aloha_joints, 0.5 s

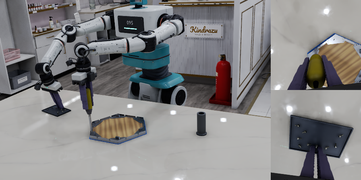R joints 86 16 -127 45 -59 78 15, 529 -230 18, -29 -4 -96, 12 -99 0, 8. L joints 84 16 -82 48 81 -91 140, 619 169 151, 1 0 -100, -95 -32 -1, 34. Torso joints 367. Base. Camera 1464 1359 721, -66 -68 -34, -70 71 -7
[1.475, 0.284, -1.426, 0.843, 1.421, -1.593, 2.446, 0.27, 1.506, 0.273, -2.216, 0.781, -1.027, 1.364, 0.260, 0.06, 0.367, 0.000, 0.000, 0.000]

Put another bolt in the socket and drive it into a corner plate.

[1.469, 0.283, -1.426, 0.842, 1.417, -1.588, 2.446, 0.19, 1.503, 0.273, -2.216, 0.781, -1.026, 1.360, 0.259, 0.07, 0.367, 0.000, 0.000, 0.000]
